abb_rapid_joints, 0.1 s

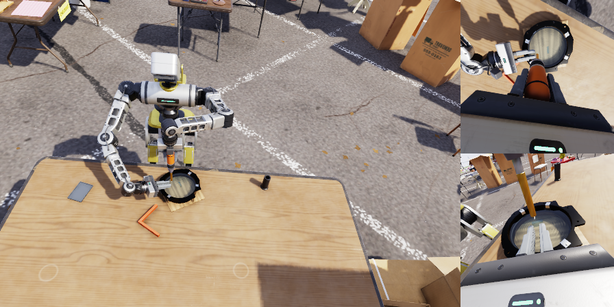R joints 65 17 -84 49 -33 77 -104, 470 23 90, -40 87 -30, 91 42 0, 11. L joints 108 17 -90 82 -74 98 -109, 461 42 287, -1 0 -100, -10 99 0, 37. Torso joints 370. Base. Camera 1431 153 1396, -67 12 -73, 5 99 12
T_ROB_R: MoveAbsJ [64.6,17.2,-83.5,49.1,-32.5,77.4,-103.8], vmax, fine, tool0;
T_ROB_R: g_MoveTo 10.6;
T_ROB_L: MoveAbsJ [107.6,17.5,-89.7,81.7,-73.9,97.7,-108.7], vmax, fine, tool0;
T_ROB_L: g_MoveTo 36.6;
Set_torso [370.2];
Set_base [0.0,0.0,0.0];

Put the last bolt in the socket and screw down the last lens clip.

T_ROB_R: MoveAbsJ [65.0,18.0,-83.2,48.4,-32.4,79.0,-104.1], vmax, fine, tool0;
T_ROB_L: MoveAbsJ [108.4,17.3,-89.2,81.0,-73.4,98.6,-109.0], vmax, fine, tool0;
T_ROB_L: g_MoveTo 26.6;
Set_base [0.0,-0.1,0.0];
